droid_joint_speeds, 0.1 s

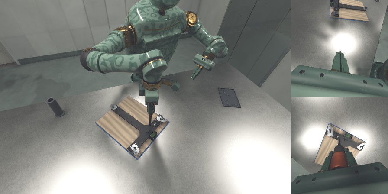R joints 120 52 -85 88 144 -132 25, 587 -329 167, 0 -1 -100, 86 -50 1, 35. L joints 69 33 -44 126 107 -99 23, 477 28 100, 10 -67 -73, -99 -14 0, 2. Torso joints 142. Base. Camera 911 -542 643, -59 34 -73, 50 87 0

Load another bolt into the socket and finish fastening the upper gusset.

[0.00, 0.00, 0.00, 0.00, 0.00, 0.00, 0.00, 0.77, 0.00, 0.00, 0.00, 0.00, 0.00, 0.00, 0.00, 1.00, 0.000, 0.000, 0.000, 0.00]
